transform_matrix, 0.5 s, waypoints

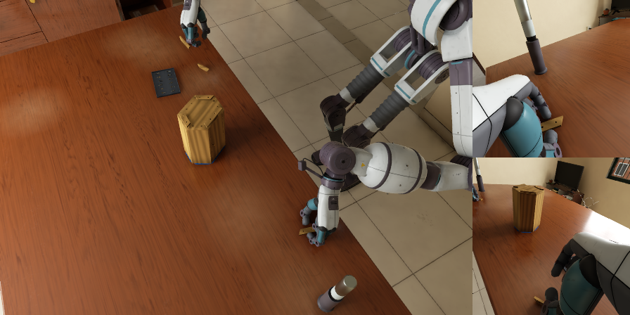R 685 -318 130, -21 27 -94, 77 64 1, 11, tips 24 36 133, 26 81 136, 9 54 93. L 634 489 0, 34 -4 -94, -16 -99 -2, 11, tips 24 -36 133, 26 -81 135, 8 -54 93. Base. Camera 994 772 1008, -21 -51 -83, -92 38 1
right matrix: -0.600 0.772 -0.209 0.685 0.725 0.635 0.267 -0.318 0.339 0.009 -0.941 0.130; gripper: 0.011; thumb: 0.024 0.036 0.133; index: 0.026 0.081 0.136; middle: 0.009 0.054 0.093
left matrix: 0.927 -0.158 0.339 0.634 -0.154 -0.987 -0.039 0.489 0.341 -0.016 -0.940 0.000; gripper: 0.011; thumb: 0.024 -0.036 0.133; index: 0.026 -0.081 0.135; middle: 0.008 -0.054 0.093
base: 0.000 0.000 0.000

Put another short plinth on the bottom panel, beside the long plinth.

right matrix: -0.508 0.844 -0.171 0.663 0.791 0.536 0.296 -0.387 0.342 0.015 -0.940 0.062; gripper: 0.012; index: 0.026 0.080 0.136
left matrix: 0.928 -0.155 0.339 0.634 -0.152 -0.988 -0.036 0.489 0.340 -0.018 -0.940 0.000
